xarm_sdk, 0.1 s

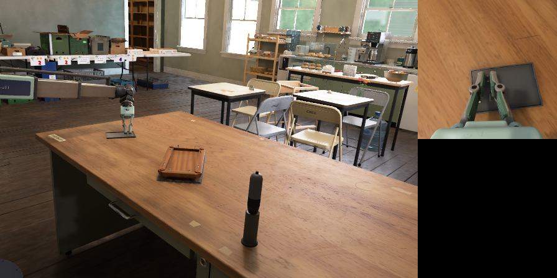R 804 27 30, -31 -53 -79, -87 50 0, 11. Base. Camera -148 -1502 578, 68 66 -31, 71 -70 6
arm.set_servo_cartesian([804.5, 26.7, 30.1, 179.9, -38.2, -120.1])
arm.set_gripper_position(94)
base.move(0.0, 0.0, 0.0)

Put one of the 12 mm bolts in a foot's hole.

arm.set_servo_cartesian([803.3, 25.9, 30.1, 179.9, -38.2, -118.6])
arm.set_gripper_position(89)
